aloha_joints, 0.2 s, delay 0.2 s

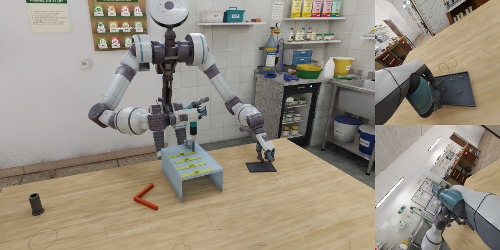R joints 49 38 -41 99 134 -48 12, 615 11 360, -54 84 5, 84 54 3, 0, tips 85 117 98, 32 52 86, 7 51 85. L joints 27 32 -15 97 17 -64 29, 710 350 17, 5 0 -100, -99 -16 -5, 0, tips 24 -46 133, 27 -72 135, 9 -54 92. Torso joints 530. Base. Camera 1755 -470 752, -88 30 -37, 33 94 -1
[0.472, 0.560, -0.255, 1.698, 0.291, -1.116, 0.503, 0.00, 0.024, -0.046, 0.133, 0.027, -0.072, 0.135, 0.009, -0.054, 0.092, 0.850, 0.656, -0.714, 1.722, 2.333, -0.835, 0.202, 0.00, 0.085, 0.117, 0.098, 0.032, 0.052, 0.086, 0.007, 0.051, 0.085, 0.530, 0.000, 0.000, 0.000]

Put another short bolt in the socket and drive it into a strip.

[0.473, 0.559, -0.255, 1.697, 0.291, -1.116, 0.502, 0.00, 0.024, -0.045, 0.133, 0.027, -0.072, 0.135, 0.009, -0.054, 0.092, 0.851, 0.655, -0.717, 1.717, 2.327, -0.839, 0.197, 0.00, 0.083, 0.118, 0.098, 0.032, 0.054, 0.079, 0.007, 0.054, 0.079, 0.530, 0.000, 0.000, 0.000]
